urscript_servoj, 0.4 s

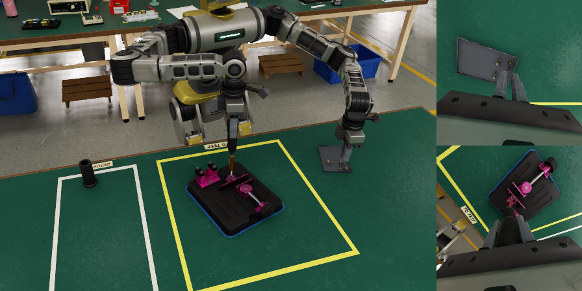R joints 98 42 -90 105 -83 94 -4, 429 -157 215, 0 0 -100, 92 -38 0, 34. L joints 68 32 -71 71 70 -91 -78, 539 213 63, -1 1 -100, 91 -41 -1, 12. Torso joints 376. Base. Camera 1231 -603 841, -72 36 -60, 45 89 0
servoj([1.7146, 0.7268, -1.5758, 1.8325, -1.4416, 1.6337, -0.0712]) # right
rq_move(176) # right
servoj([1.1887, 0.5622, -1.2452, 1.2410, 1.2275, -1.5815, -1.3680]) # left
rq_move(228) # left
set_torso([0.376])
set_base([0.000, 0.000, 0.0000])

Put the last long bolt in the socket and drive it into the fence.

servoj([1.7013, 0.7278, -1.5822, 1.8350, -1.4550, 1.6213, -0.0707]) # right
rq_move(199) # right
servoj([1.1885, 0.5628, -1.2451, 1.2418, 1.2276, -1.5813, -1.3679]) # left
set_base([0.000, 0.000, 0.0002])
